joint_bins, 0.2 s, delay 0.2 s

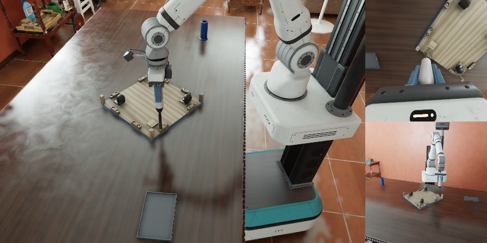R joints -7 24 107 0 49 18, 559 58 180, 1 0 -100, -19 -98 0, 30. Torso joints 455. Base. Camera 612 829 776, -13 -72 -68, -99 17 0

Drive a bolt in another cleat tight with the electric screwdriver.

128 128 128 128 128 128 0 128 128 128 128
